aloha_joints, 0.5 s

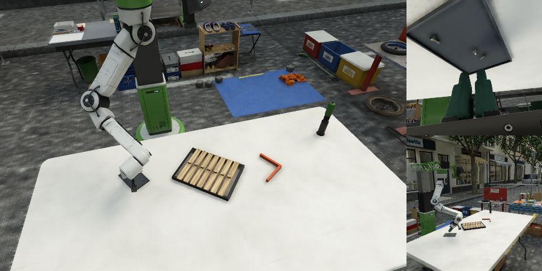R joints -107 -51 59 91 63 -102 -156, 587 -175 59, -61 -13 -78, 22 -98 0, 10. Torso joints 610. Base. Camera 1449 8 1032, -71 16 -68, 24 97 -3
[-1.873, -0.885, 1.035, 1.584, 1.091, -1.788, -2.718, 0.11, 0.610, 0.000, 0.000, 0.000]

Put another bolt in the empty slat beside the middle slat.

[-1.913, -0.865, 1.025, 1.479, 1.082, -1.746, -2.772, 0.11, 0.610, 0.000, 0.000, 0.000]
